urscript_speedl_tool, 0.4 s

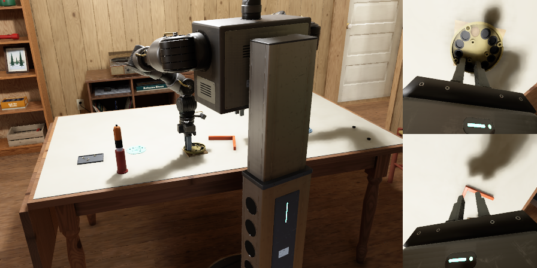R 167 604 1678, 0 100 0, 56 0 -83, 26. L -82 721 1554, -1 100 0, 32 0 -95, 21. Base. Camera 1509, -1 39 92, 100 3 0

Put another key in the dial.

speedl(in_tool([0.105, 0.071, 0.017, 0.00, 0.00, 0.21]), a=5) # right
rq_move(194) # right
speedl(in_tool([-0.037, -0.011, -0.096, 0.00, 0.00, -0.12]), a=5) # left
rq_move(205) # left
set_base([0.000, 0.000, 0.000])
